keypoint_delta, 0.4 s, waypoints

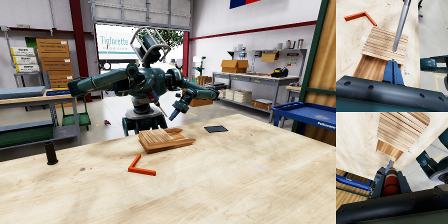R -78 237 990, 51 81 28, -80 33 49, 30. L 21 374 1048, -62 71 -33, -47 0 88, 2. Base. Camera 512, 0 30 95, 100 -1 0

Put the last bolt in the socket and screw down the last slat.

R513516511477508515524489484 L500500500501499495496499502 B500500500
